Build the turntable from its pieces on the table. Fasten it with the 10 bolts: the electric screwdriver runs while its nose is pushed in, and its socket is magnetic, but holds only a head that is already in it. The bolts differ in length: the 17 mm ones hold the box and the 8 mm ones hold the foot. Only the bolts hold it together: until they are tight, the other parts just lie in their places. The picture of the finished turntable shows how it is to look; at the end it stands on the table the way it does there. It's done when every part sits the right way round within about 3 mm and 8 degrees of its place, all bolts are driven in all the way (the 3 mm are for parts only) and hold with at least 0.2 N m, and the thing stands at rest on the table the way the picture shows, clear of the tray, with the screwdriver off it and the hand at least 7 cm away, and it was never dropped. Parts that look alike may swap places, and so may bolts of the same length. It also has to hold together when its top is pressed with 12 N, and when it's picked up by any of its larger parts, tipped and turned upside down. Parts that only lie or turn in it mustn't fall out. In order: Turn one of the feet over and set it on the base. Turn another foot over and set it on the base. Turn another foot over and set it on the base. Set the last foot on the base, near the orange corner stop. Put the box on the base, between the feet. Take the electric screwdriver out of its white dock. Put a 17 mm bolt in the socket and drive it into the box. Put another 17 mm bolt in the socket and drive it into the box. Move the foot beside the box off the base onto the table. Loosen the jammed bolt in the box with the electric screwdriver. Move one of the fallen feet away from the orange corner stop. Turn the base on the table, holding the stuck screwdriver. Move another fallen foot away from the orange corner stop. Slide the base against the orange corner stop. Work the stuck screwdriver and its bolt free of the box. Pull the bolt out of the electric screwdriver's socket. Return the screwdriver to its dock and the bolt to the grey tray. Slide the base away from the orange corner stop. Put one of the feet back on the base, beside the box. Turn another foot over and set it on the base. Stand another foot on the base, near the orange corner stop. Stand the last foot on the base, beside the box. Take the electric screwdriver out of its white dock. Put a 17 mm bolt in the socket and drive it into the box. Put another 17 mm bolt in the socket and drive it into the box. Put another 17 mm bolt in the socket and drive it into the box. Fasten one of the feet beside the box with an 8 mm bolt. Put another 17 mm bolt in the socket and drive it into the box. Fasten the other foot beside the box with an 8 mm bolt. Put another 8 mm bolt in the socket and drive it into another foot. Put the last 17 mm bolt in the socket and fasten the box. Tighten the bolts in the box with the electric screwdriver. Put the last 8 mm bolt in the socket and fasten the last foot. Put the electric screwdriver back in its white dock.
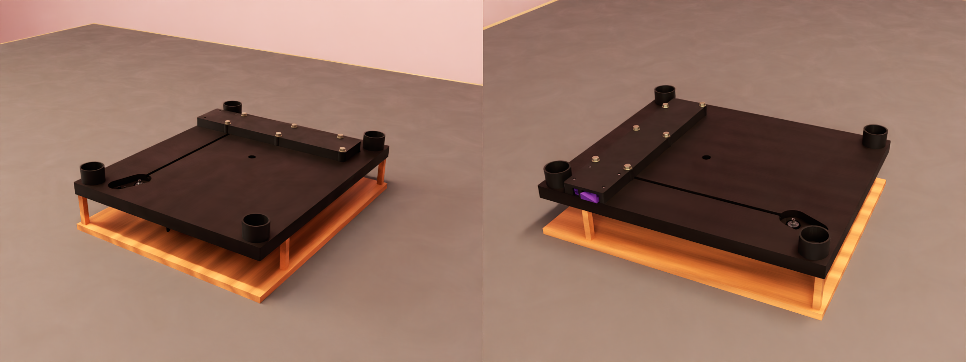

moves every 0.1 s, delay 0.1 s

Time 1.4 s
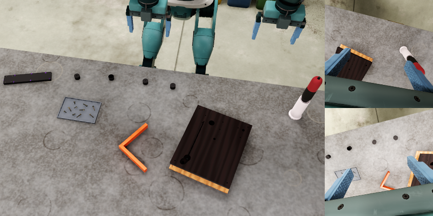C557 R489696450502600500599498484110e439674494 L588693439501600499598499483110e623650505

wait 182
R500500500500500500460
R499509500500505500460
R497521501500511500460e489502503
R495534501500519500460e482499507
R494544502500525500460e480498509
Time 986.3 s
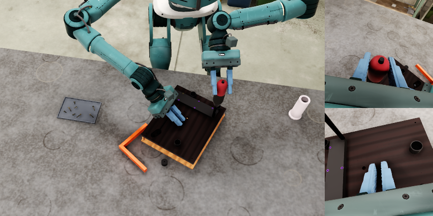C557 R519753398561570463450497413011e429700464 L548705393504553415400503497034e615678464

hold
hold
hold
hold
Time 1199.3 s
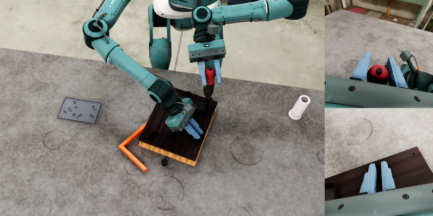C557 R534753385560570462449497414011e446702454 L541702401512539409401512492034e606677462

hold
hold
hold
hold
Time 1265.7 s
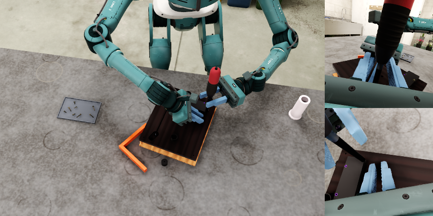C557 R536753402569572497498498400011e446708454 L536731405409494459458507591034e628747491

hold
hold
hold
hold
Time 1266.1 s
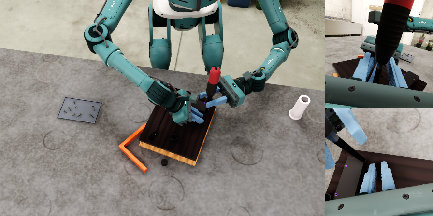C557 R536753402569572497498498400011e446708454 L536731405409494459458507591034e628747491

hold
hold
hold
hold
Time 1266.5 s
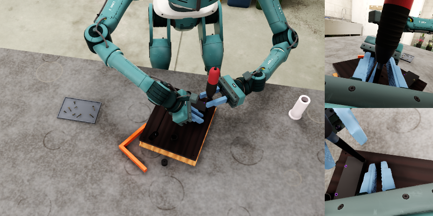C557 R536753402569572497498498400011e446708454 L536731405409494459458507591034e628747491

hold
hold
hold
hold
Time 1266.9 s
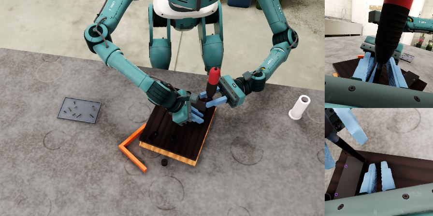C557 R536753402569572497498498400011e446708454 L536731405409494459458507591034e628747491

hold
hold
hold
hold
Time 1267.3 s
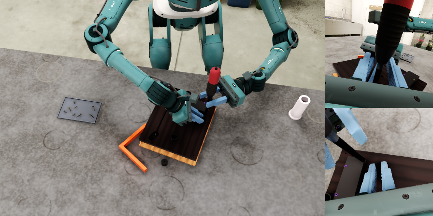C557 R536753402569572497498498400011e446708454 L536731405409494459458507591034e628747491

hold
hold
hold
hold
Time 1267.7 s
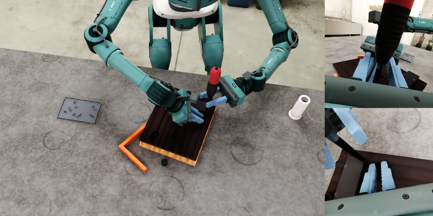C557 R536753402569572497498498400011e446708454 L536731405409494459458507591034e628747491

hold
hold
hold
hold
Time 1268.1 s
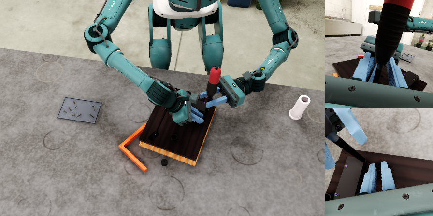C557 R536753402569572497498498400011e446708454 L536731405409494459458507591034e628747491

hold
hold
hold
hold
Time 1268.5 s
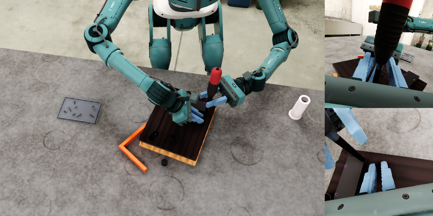C557 R536753402569572497498498400011e446708454 L536731405409494459458507591034e628747491

hold
hold
hold
hold
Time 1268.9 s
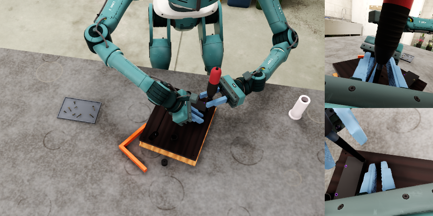C557 R536753402569572497498498400011e446708454 L536731405409494459458507591034e628747491

hold
L500501500
L500501500500500500466
hold
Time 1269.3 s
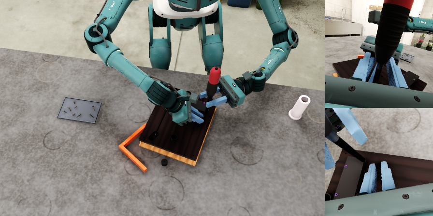C557 R536753402569572497498498400011e446708454 L536731405409494459458507591034e628747491

hold
hold
hold
L500501499
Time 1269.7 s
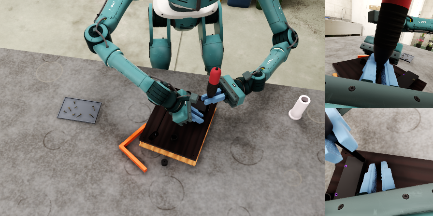C557 R536753402569572497498498400011e446708454 L536731405409494459458508591011e628747491

hold
hold
hold
hold
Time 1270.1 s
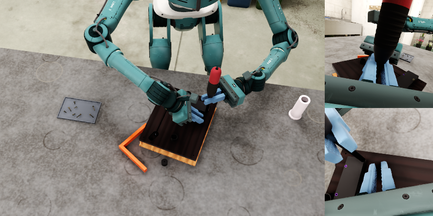C557 R536753402569572497498498400011e446708454 L536731405409494459458508591010e628747491

hold
hold
hold
hold
